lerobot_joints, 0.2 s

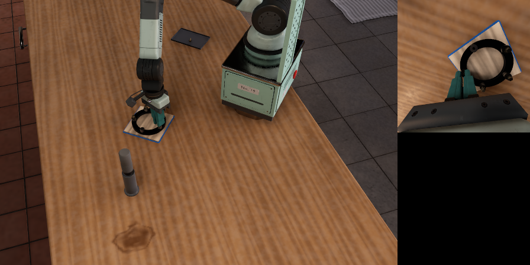R joints -15 63 44 116 -72 35 -145, 252 298 811, -9 4 -99, 95 -30 -10, 8. Camera -339 1163 1928, 30 -59 -75, -89 -45 0
{"j1.pos": -14.5, "j2.pos": 63.4, "j3.pos": 43.8, "j4.pos": 115.5, "j5.pos": -71.7, "j6.pos": 34.9, "j7.pos": -144.6, "grip.pos": 9}

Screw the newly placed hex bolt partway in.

{"j1.pos": -17.4, "j2.pos": 62.0, "j3.pos": 42.0, "j4.pos": 116.2, "j5.pos": -74.2, "j6.pos": 34.7, "j7.pos": -140.3, "grip.pos": 6}
